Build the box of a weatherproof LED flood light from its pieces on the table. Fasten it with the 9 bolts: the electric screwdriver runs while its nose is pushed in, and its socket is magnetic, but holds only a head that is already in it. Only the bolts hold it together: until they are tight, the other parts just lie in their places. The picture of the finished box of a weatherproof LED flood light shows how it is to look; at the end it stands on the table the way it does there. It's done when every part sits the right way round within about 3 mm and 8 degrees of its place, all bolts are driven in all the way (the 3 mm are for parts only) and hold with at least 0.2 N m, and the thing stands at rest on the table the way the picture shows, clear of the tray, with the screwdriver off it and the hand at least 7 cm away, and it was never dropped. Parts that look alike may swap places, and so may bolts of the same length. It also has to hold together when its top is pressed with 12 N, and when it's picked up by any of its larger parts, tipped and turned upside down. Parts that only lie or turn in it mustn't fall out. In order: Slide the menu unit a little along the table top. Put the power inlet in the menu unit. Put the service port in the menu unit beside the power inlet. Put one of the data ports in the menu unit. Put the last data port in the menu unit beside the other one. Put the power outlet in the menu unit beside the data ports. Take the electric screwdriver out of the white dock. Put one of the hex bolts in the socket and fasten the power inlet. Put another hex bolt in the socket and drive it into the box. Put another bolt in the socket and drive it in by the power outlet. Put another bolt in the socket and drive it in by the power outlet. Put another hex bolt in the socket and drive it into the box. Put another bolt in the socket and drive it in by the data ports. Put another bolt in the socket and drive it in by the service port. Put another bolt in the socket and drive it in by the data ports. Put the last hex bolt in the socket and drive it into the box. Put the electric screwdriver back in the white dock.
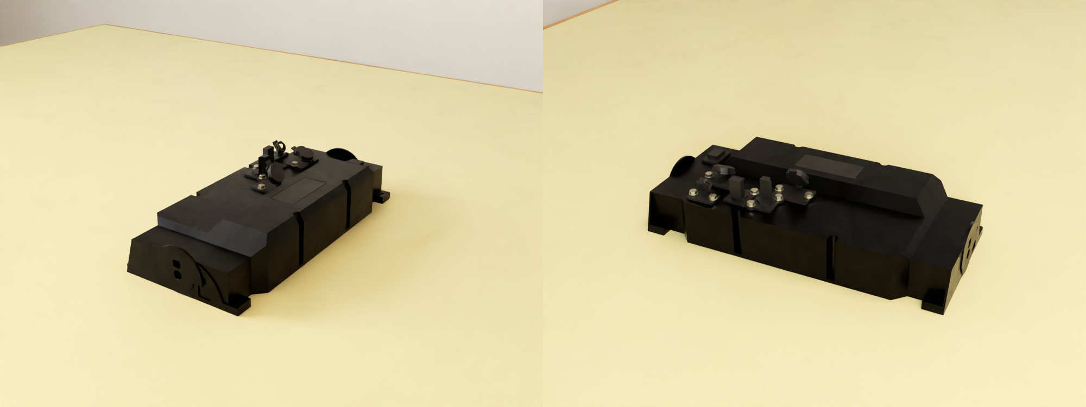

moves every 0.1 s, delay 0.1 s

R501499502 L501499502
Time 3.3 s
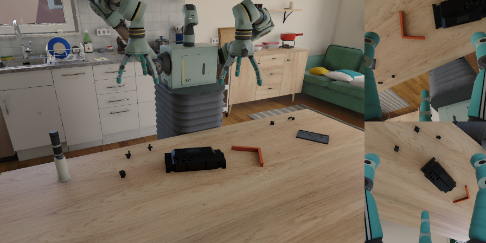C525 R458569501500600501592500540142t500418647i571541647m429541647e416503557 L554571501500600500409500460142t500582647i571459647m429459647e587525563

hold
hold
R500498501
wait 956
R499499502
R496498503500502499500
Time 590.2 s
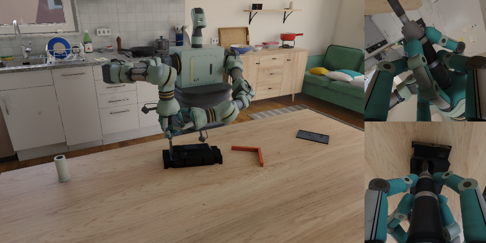C525 R486624492506600503526495596023t500480645i519510646m485508644e425570531 L486615494402515485515502401019t500528646i506490641m493490641e575607566

Rt501520489
Rt501520489
Rt501520489
Rt502520489
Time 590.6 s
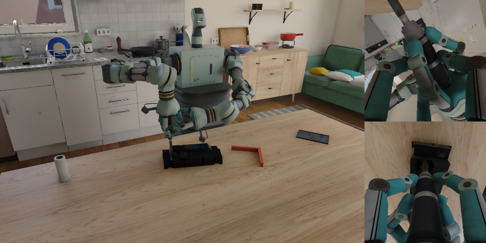C525 R486624492506600503526495597023t500480645i519510646m485508644e425570531 L486615494402515485515502401019t500529646i506490641m493490641e575607566

Rt502520489
Rt502520489
Rt501513494i482490490m513491492
Rt500502499i497498499m502498499
Rt500499500i501501500m499500500
Rt500498500i502501500m498501500
Rt500497500i502502500m497502500
Rt500497500i502502500m497502500
Rt500497500
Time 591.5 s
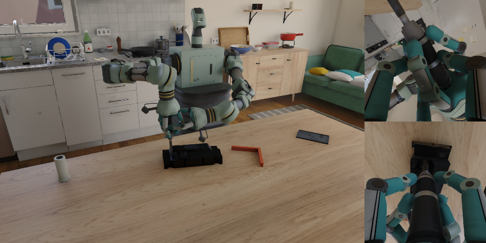C525 R486624492506600503526495596030t500476645i522512646m483510645e425570531 L486615494402515485515502401019t500529646i506490641m493490641e575607566

Ri502501500m496502501
Rt500498501i502501500m495503501 Li500521493
Rt500498501i502502500m495503501
Rt500498501m496502501
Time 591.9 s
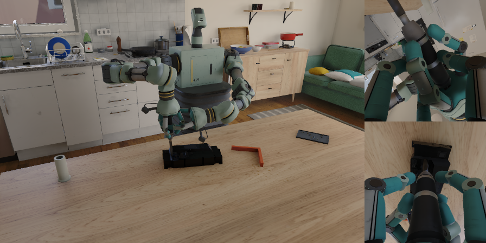C525 R486624492506600503526495596037t500473646i524513646m478512645e425570531 L486615494402515485515502401019t500529646i506490641m493490641e575607566

R500501501t500498501
R499501501
hold
Rm499501500
Rt500507500i495497500m505497500 Li500520493
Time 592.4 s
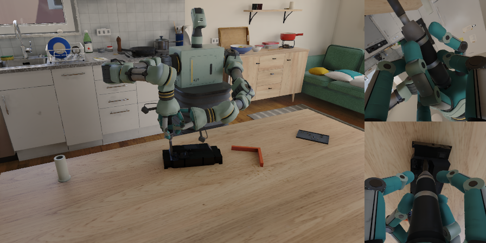C525 R486624491506600503526496597041t500471647i525514646m476514646e425570531 L486615494402515485515502401019t500529646i506490641m493490641e575607566

Rt500511500i490494501m509495501
Rt500508499i493496500m507496500
Rt500506497i493496497m507496497
Rt500513493i483490490m515491491
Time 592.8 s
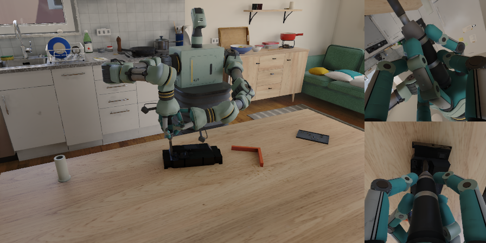C525 R486624491506600503526496596027t500478647i520512648m482510647e425570531 L486615494402515485515501401019t500529646i506490641m493490641e575607566

Rt500522488i474485482m524486483
R501501502t500523488i472483481m525486483
Rm524487484
R501500502m523487484 L500499502
R501496502 L500496502
R501494502 L500494503
hold
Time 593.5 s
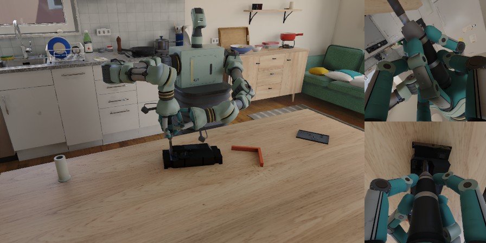C525 R486623491506600503526496596023t500480646i518511646m485509645e425570531 L486615494402515485515502401019t500529646i506490641m493490641e575607566

R501496503
hold
L500497503
Ri473483481
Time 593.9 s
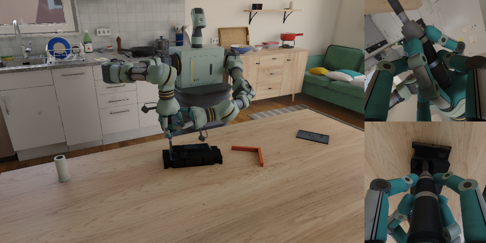C525 R486623491506600503526496596023t500480646i518511646m485509645e425570531 L486614494402515485515502401019t500529646i507490641m493490641e576607566

hold
hold
hold
R501496502 Lt500475489i498516494m505516493
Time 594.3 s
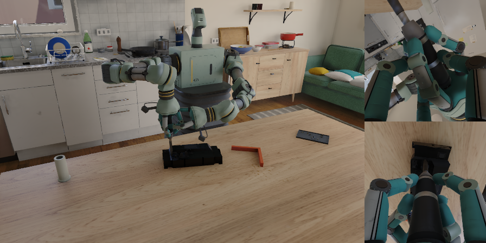C525 R486623492506600503526496596023t500480646i518511646m485508645e425570531 L486614494402515486515502401019t500529646i507490641m493490641e576607566

Ri474482481 Lt500488496i498505498m503505497
Lt500501500i501500500m499500500
Lt500502500i502499500m498499500
Rm523487485 Lt500503500i503499500m497499500
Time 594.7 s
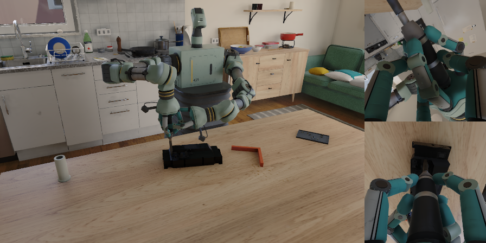C525 R486623492506600503526496596023t500480646i519511646m485508645e425570531 L486614494402515485515502401021t500529646i507489641m493489641e576607566

Lt500504500i504499501m496499501
Lt500508500i517494503m484494503
Li522492505m479492505
Lt500503500i520494504m479494504
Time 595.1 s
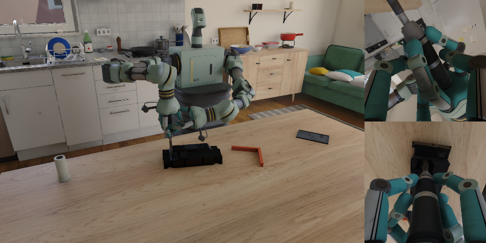C525 R486623492506600503526496597023t500480646i519511646m485509645e425570531 L486614494402515486515502401030t500534646i511487642m488487642e576607566

Lt500500501i511498503m489498503
Rm522487485 Li504501501
hold
hold
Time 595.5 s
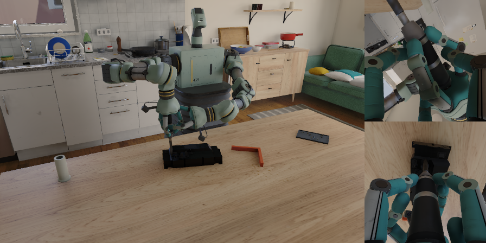C525 R486623492505600503526496597023t500480646i519511646m485509645e426570531 L486614494402515486515502401055t500536646i530482646m470482646e576607566

hold
Lt500501500
hold
hold
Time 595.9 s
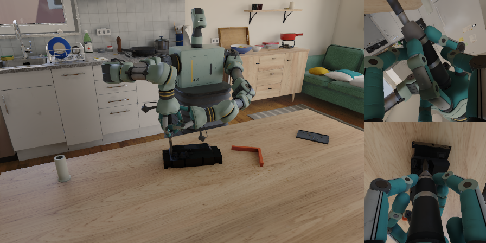C525 R486623492506600503526496597023t500480646i519511646m485509645e426570531 L486614494402515486515502401055t500536647i530482646m470482646e576607566

Li501501500
Lt500502500
Ri474482481 Li502501501
R500498502 L502498502
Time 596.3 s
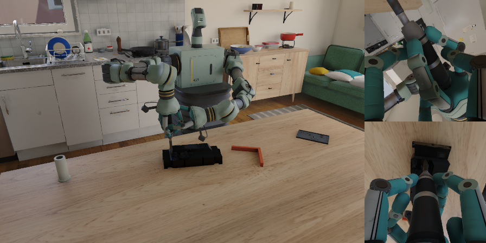C525 R486623492506600503526496597023t500480646i519511646m485509645e426570531 L486614494402515486515502401055t500536647i530482646m470482646e576607566

R500499501 L503498502
L507497503
L511496504
L515496505t500498500i499500499
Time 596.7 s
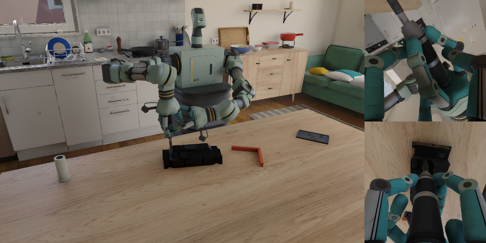C525 R486623492506600503526496597023t500480646i519510646m485509645e425570531 L487614494402515486515502401057t500538647i531483647m470482646e576607566

Ri474481481 L516496505t500497500i499499499
L522495506
L529493507
R498497502499500498500 L537492507
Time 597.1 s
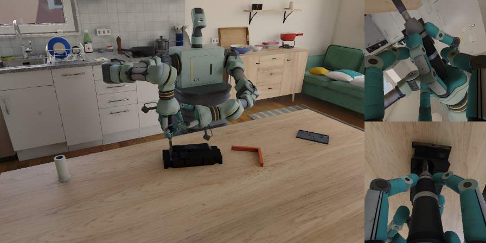C525 R486623492506600503526495597023t500480646i519510646m485509645e425570531 L492613495402515485515502401054t500536647i530483646m470482646e582608567

R496497502499500496500 L539492507
R491498501500500492500 L533493506
R488498501500500489500 L524494506
R485499500501500487500 L514495505
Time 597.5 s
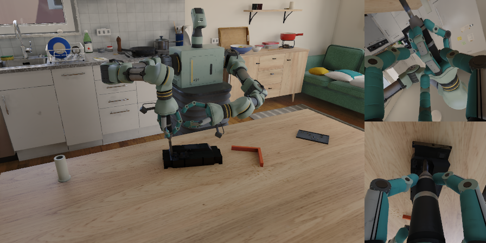C525 R485623492510599503526495597023t500480646i519510646m485509645e423571533 L504611496402515485515502401054t500535647i531482646m470482646e593608569

R483500500501500485500
R483501500501500485500
R483502500501500485500
R486502500500500487500
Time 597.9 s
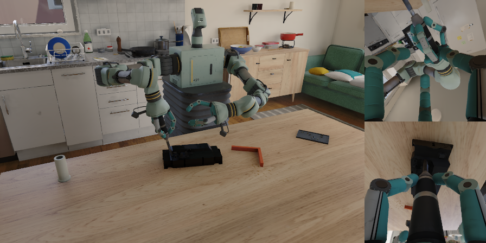C525 R480624491526596504524489596023t500480646i519510646m485508645e415575538 L508610497402515485515502401054t500535647i531482646m470482646e596608569

R489501501500500490500i474481480
R493498501500500494500
R496495501
R498490501500500500500m521487486
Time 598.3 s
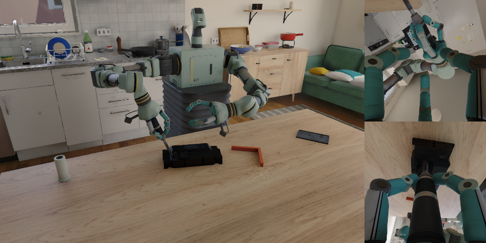C525 R476625491539592505523486596023t500480646i519510646m485509645e409578543 L508610497402515485515502401054t500535647i531482646m470482646e596608569

R500485502500500501500
R502481502500500503500
R504480501500500504500
R504484501500500504500
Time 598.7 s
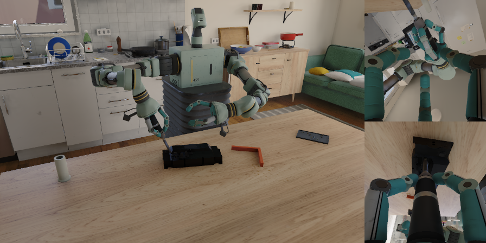C525 R476621491538592505523485596023t500480646i519510646m485508645e409576543 L508610497402515486515502401054t500535647i531482646m470482646e596608569

hold
hold
hold
hold
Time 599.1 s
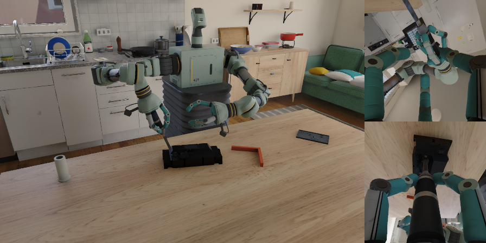C525 R476618491535593505523486596023t500480646i519510646m485508645e411575542 L508610497402515486515502401054t500535647i531482646m470482646e596608569

hold
hold
hold
hold
Rt501523488
Rt501523488
Rt501523488
Rt501523488
hold
hold
Rm520487487
Ri473480480
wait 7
Rt501523487
Rt501523487
Rt501523487
Rt501523487i473480479
Rt501523487
Rt501523487
Rt501523487
Rt501523487
Rt501523487
Rt501523487
Rt501523487m519487487
Rt501523487
Rt501523487
Rt501523487
Rt501523487
Rt501523487
Rt501523487
Rt501523487m519487488
Rt501523487
Rt501523487
Rt501523487
Rt501523487
Rt501523487
Rt501523487m519488488
Rt501523487
Rt501523487
Rt501523487
Rt501523487
Rt501523487
Rt501523487
R501495502t501523487 L503499503501500500500m500501500
R502491502t501523487 L510500505505499498500t500496499i495503499m505503499
R507485505500499499500t501523487 L522502508511499496500t500492498i491505497m509506497
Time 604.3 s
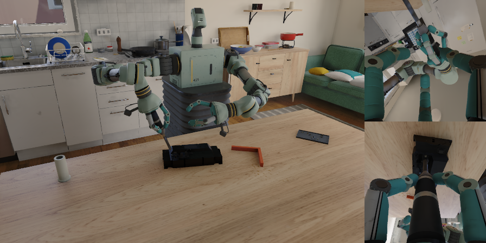C525 R476617491535593505523486596023t500480646i519510646m485508645e411575542 L508611497402515486515502401054t500535647i530482646m470482646e596608569

R516481510500497499500t501523487 L536503512518497494500t500489497i487507496m513507496
R527481516500495498500t501523487 L548505515524496492500t500491498i489506497m511506497
R538487522500494497500t501523487 L555506517528494490500t500503502i504498503m496497503
R545493527501494496500t501524487i473480478 L559507518529493489500t500505502i505497503m495497503
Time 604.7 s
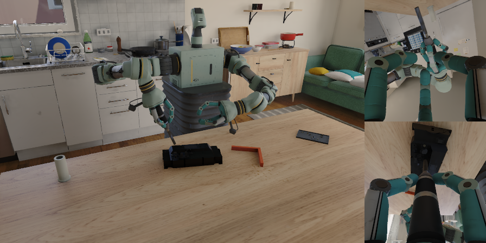C525 R482612494537593506519486597023t500480646i519510646m485508645e412573540 L520613500404525486520522405028t500524644i518489643m482489643e605605572

R549497529501494496500t501524487 L560508519530492489500t500504502i506497503m494497503
R551498530501493496500t501524487 L560510519530491489500t500500501
R552498529500493496500t501523487 L559510520529490488500
R552497529500493496500t501524487e525500482 L559510520529489488500t500498500
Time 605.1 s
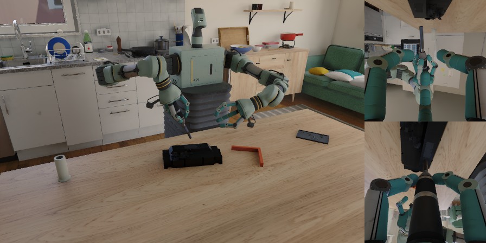C525 R499612503540591510511484598023t500480646i519510646m485508645e417574536 L541617506410542489533551421041t500529647i525486646m476486646e620597577

R552497529500494496500t501524487 L558508520528488488500t500497499i495503499m505503499e526476516
R551496530501494495500t501524487m518488489e529501482 L558508520528487488500t500493498i491505497m510506497
R551499531501494495500t501524487 L557510520527486487500t500491497i487508495m513508495
R550496530501493495500t501524487 L558508519526484486500t500494498i492505497m508505497
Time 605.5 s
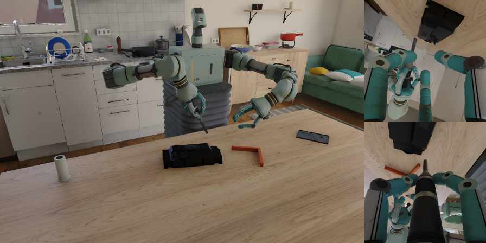C525 R517612513543589514503483599023t500480646i519510646m485508645e426575530 L561621513418557493552568447029t500524645i519489645m481489645e631588584

R550498531500493495500t501524487 L557509519525483486500t500494498i492504497m507504497
R550499530500494495500t501524487 L558510519524482486500t500495499i495503499m505503499
R551499529500494495500t501524487 L558510519524482486500m505502499
R552500529500494495500t501524487 L558510519523481486500t500499501i499500501m501500501
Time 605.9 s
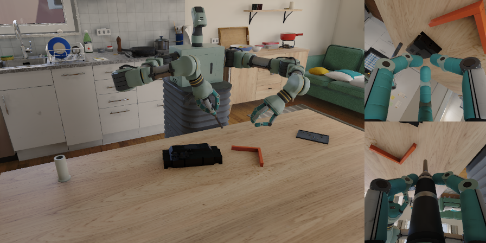C525 R535611523547586518494483598023t500480646i519510646m485508645e437576524 L582625519430571497570568481011t500516643i510494642m490494642e637579589

R552499529500494495500t501524487e545504486 L558509518522480486500t500497500i497502500m503501500
R550499528500494495500t501524487 L558509518521479485500t500496499i496502499m503502499e506488508
R548499527500494496500t501524487 L558509519520478484500m504503498
R541500523500495496500t501524487 L558511519519478484500t500498500i499501500m501501500
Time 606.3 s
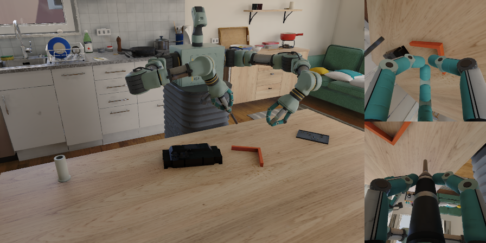C525 R553612533550584521486483598023t500480646i519510646m485508645e452578520 L602629525443582502581556516004t500513643i507496642m493496642e641573594

R531498518499496497500t501524487 L557509518518477484500t500498500i497501499m503501499
R519498512t501524487 L557508518517477484500t500498500i497501499m503501499
R508499507500499499500t501524487 L556507519516476483500t500497500i496502499m504502499
R502499503t501524487 L556507519515476482500t500500501i499500500m501500500
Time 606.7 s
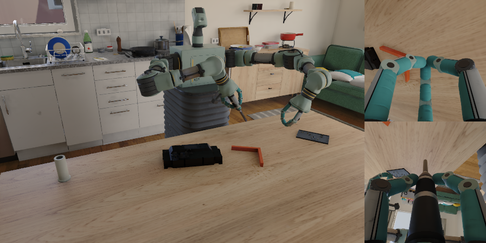C525 R563612538552582523481484597023t500480646i519510646m485508645e464579518 L623633531458591507581534548001t500511643i507497642m493497642e643570597

R500498501500500499500t501524487 L555507518514475482500t500498500i496502499m504502499
Rt501524487 L555508517513475482500t500497499i495502498m505502498
Rt501524487 L555509516511474482500t500496499
Rt501524487 L556511517510474481500t500498500i497501499m503501499
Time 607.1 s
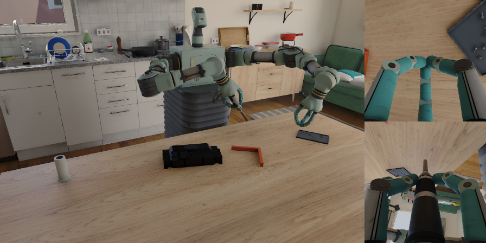C525 R564612539552582523481484597023t500480646i519510646m485508645e465580518 L643636537475596512566508574000t500510643i506497643m494497643e644567598

Rt501524486 L556512518509474481500t500497499i495502498m506502498
Rt501524486 L555512518508474481500t500496498i494503497m506503497
Rt501524486 L553511517506475481500m507503497
Rt501524486 L547508515504478482500t500495498i493503497
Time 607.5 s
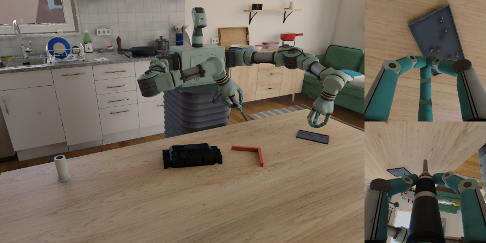C525 R564612539552582523481484597023t500480646i519510646m485508645e465580518 L663641542491598517539487591000t500509644i506497643m494497643e644569598

Rt501524487i473479478 L536506513503484486500
Rt501524487 L523503510502489491500m507503496
Rt501524487 L510501506t500495498
Rt501524487 Li493503496m508504496
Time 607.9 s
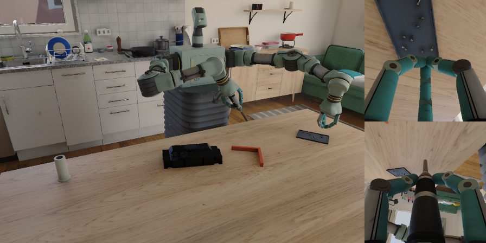C525 R564612539552582523481484597023t500480646i519510646m485508645e465580518 L676643546503598520519479596000t500509644i506497644m494497644e643571597

Rt501524487 L499498502500500499500
Rt501524487m517488489 Li492504496
Rt501524487
Rt501524487
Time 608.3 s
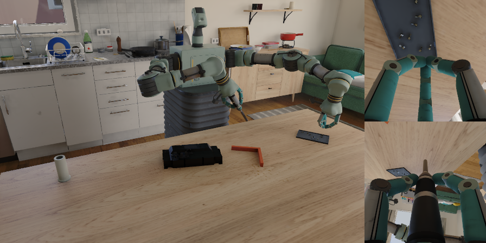C525 R564612539552582523481484597023t500480646i519510646m485508645e465580518 L676643546504598521518479596000t500509645i506497644m494498644e643571597

Rt501524487 Lt500494497
Rt501524487
Rt501524487
Rt501524487
Rt501524487
Rt501524487
Rt501524487
Rt501524487
Rt501524487
Rt501524487
Rt501524487
Rt501524487
Rt501524487
Rt501524487
Rt501524487
Rt501524487
Rt501524487
Rt501524487
Rt501524487
Rt501524487
Rt501524487m517488490
Rt501524487
Rt501524487
Rt501524487
Rt501524487
Rt501524487
Rt501524487
Rt501524487
Rt501524487
Rt501524487
Rt501524487
Rt501524487
Rt501524487
Rt501524487
Rt501524487
Rt501524487
Rt501524487
Rt501524487
Rt501524487
Rt501524487
Rt501524487
Rt501524487
Rt501524487
Rt501524487
Rt501524487
Rt501524487
Rt501524487
Rt501524487m516488490
Rt501524487 L498499502t500497499i495502498m505502498
Rt501524487 L498502503t500495498i493503496m507503496
Rt501524487 L498507505t500494497i492504495m508504495
Rt501524487 L498515507t500502501i503497502m497497502
Rt501524487 L498521509t500502502
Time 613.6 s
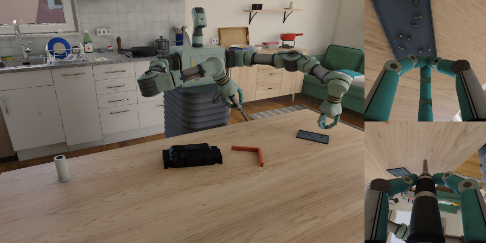C525 R564612539552582523481484597023t500480646i519510646m484508645e465580518 L676645547503598521518479596000t500509645i506497644m494497644e644572597

Rt501524487 L498524509
Rt501524487 L498523507t500501501m498499501
Rt501524487 L498518506
Rt501524487 L498513505
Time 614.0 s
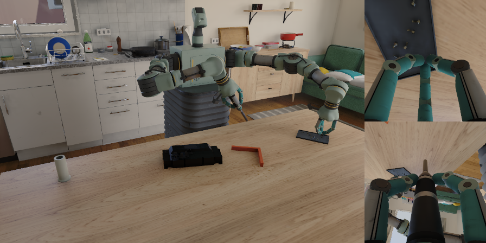C525 R564612539552582523481484597023t500480646i519510646m484508645e465580518 L676653549504598521518479596005t500511647i509495646m491495646e646576599

Rt501524487 L498507504
Rt501524487 L498504502
Rt501524487
Rt501524487
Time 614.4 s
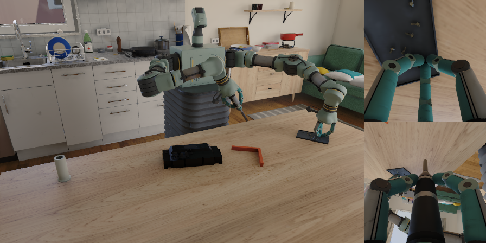C525 R564612539552582523481484597023t500480646i519510646m484508645e465580518 L676657550504598521518479596005t500511647i509495646m491495646e646578600

Rt501524487
Rt501524487
Rt501524487 Li501499501m500499501
Rt501524487
Rt501524487 Lm500498501
Rt501524487
Rt501524487
Rt501524487 Li502499501
Rt501524487 L498498501m499497501
Rt501524487 L498498500
Rt501524487 L498498499
Rt501524487 L498499499
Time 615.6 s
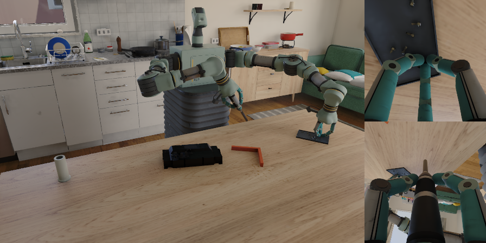C525 R564612539552582523481484597023t500480646i519510646m484508645e465580518 L676657550504598521518479596006t500511647i510495647m491494647e646578600

Rt501524487 L498499499
Rt501524487 L499500499
Rt501524487 L499500499
Rt501524487m516489490 Li500499500m498499500
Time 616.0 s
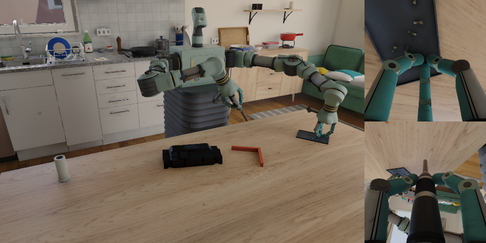C525 R564612539552582523481484597023t500480646i519510646m484508645e465580518 L676657549503598521518479596006t500511647i510495647m491494647e645578599

Rt501524487 L498501500t500498500i498499500m500500501
Rt501524486 L498500500t500495500i495501500m504502500
Rt501524486 Lt500495500m503502500
Rt501524486 Lt500495500i496502500m504502500
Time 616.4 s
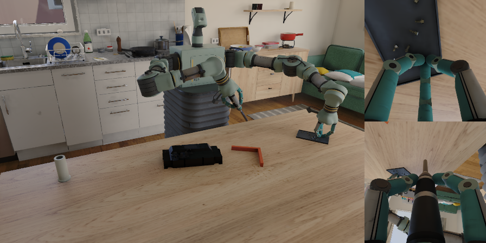C525 R564612539552582523481484597023t500480646i519510646m484508645e465580518 L676657548503598521518479596003t500509647i509496646m492496646e645579598

Rt501524487 Lt500497499i497501499m503501499
Rt501524487i472479477 Lt500492496i491504495m509505495
Rt501524487 Lt500486492i484509490m516509490
Rt501524486 Lt500482489i479512485m521512485
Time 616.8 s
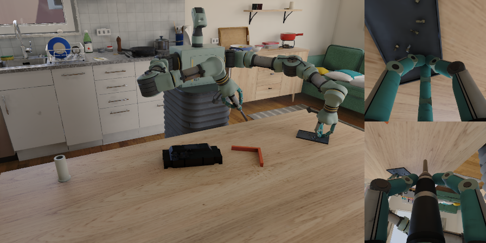C525 R564612539552582523481484597023t500480646i519510646m484508645e465580518 L676657548503598521518479596000t500507647i507496647m493496647e645579598

Rt501524486
Rt501524486 L499498501
Rt501524487 L499497501
Rt501524487 L498494501
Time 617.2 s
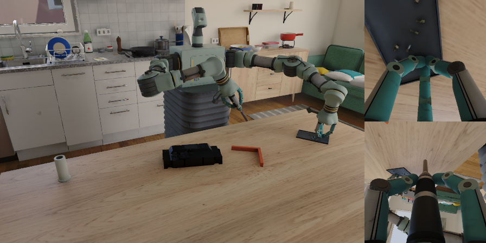C525 R564612539552582523481484597023t500480646i518510645m484508645e465580518 L676657548503598521518479596000t500506647i504497646m496497646e645579598

Rt501524487 L498491501
Rt501524486 L497482502
R498498501t501524486 L495474502499501501500
Rt501524486 L486469502498504503500
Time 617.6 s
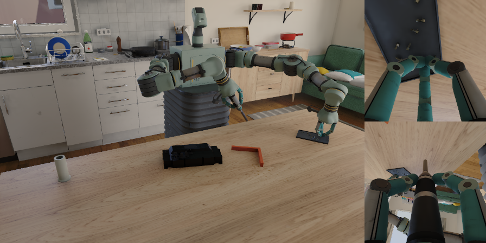C525 R564612539552582523481484597023t500480646i518510645m484508645e465580518 L676655548504598521518479596000t500506647i504496646m496496646e645577598

Rt501524487 L473470504496508507500
Rt501523487 L458478505494512510500
Rt501524487 L446487507491516513500
Rt501524486 L440493507489518515500
